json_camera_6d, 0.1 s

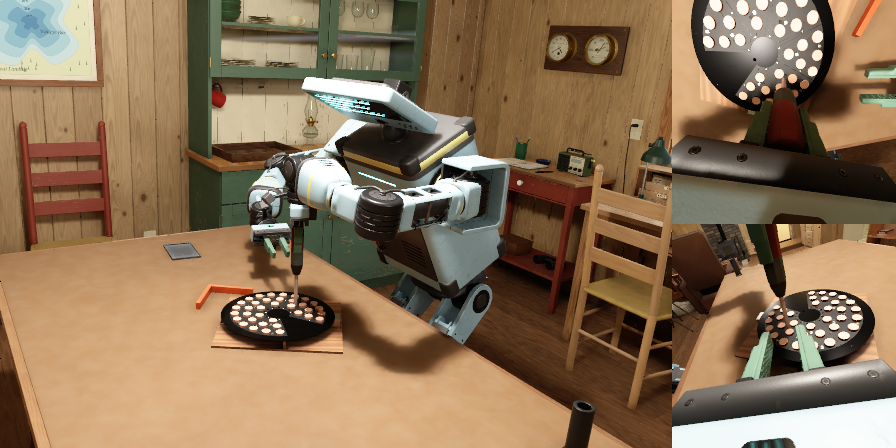R -160 82 1733, 36 52 -77, -92 6 -39, 30. L -101 59 1593, -6 96 29, -8 -29 95, 32. Base. Camera 719, 6 -96 -29
{"right": {"position": [-0.160, 0.082, 1.733], "rotation": [0.162, -0.850, -0.501, -0.918, 0.056, -0.392], "gripper": 0.030}, "left": {"position": [-0.101, 0.059, 1.593], "rotation": [-0.995, -0.035, -0.092, -0.078, -0.289, 0.954], "gripper": 0.032}, "base": [0.000, 0.000, 0.000]}

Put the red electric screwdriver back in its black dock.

{"right": {"position": [-0.159, 0.082, 1.734], "rotation": [0.162, -0.850, -0.501, -0.918, 0.056, -0.392], "gripper": 0.030}, "left": {"position": [-0.101, 0.054, 1.592], "rotation": [-0.976, 0.004, -0.217, -0.209, -0.293, 0.933], "gripper": 0.000}, "base": [0.000, 0.000, 0.000]}
